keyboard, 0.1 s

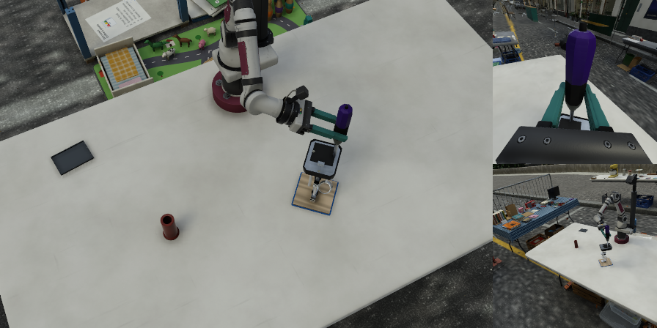R 238 1190 788, 93 34 -14, -15 0 -99, 34. Camera 1519, -1 87 50, 100 1 0

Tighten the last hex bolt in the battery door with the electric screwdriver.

> f1 s1 x33
